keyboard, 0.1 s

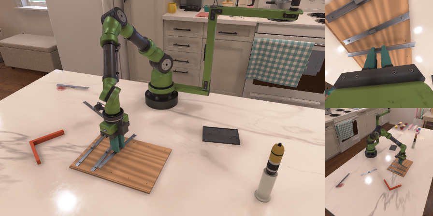R -165 578 643, 0 100 1, 53 -1 85, 17. Camera 632, 0 54 84, 100 1 0

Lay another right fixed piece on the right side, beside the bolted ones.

> d3 f6 q2 x17
